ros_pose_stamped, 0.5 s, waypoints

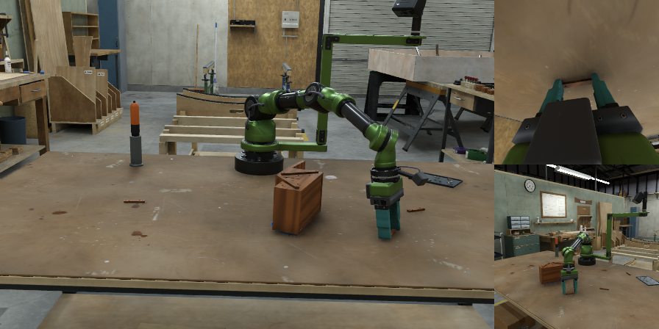R 559 310 14, 9 14 -99, -83 56 0, 56. Camera 1688 -30 473, -97 -1 -26, -1 100 3
pose: {position: {x: 0.5590, y: 0.3097, z: 0.0141}, orientation: {x: -0.466, y: 0.881, z: 0.039, w: 0.073}}
gripper: {position: 0.0562}

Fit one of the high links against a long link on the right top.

pose: {position: {x: 0.5589, y: 0.2982, z: 0.0558}, orientation: {x: -0.484, y: 0.871, z: 0.041, w: 0.073}}
gripper: {position: 0.0464}
